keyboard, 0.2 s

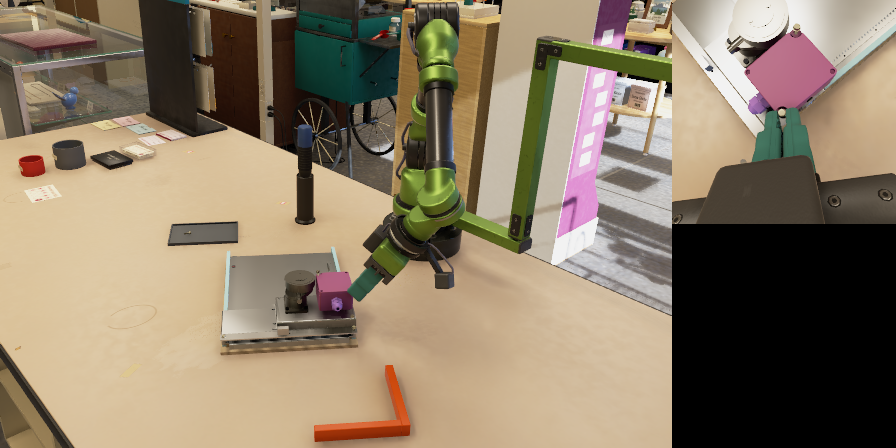R 50 573 938, -52 83 21, 39 1 92, 6. Camera 658, 1 44 90, 100 -2 0

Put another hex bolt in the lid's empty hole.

> z15
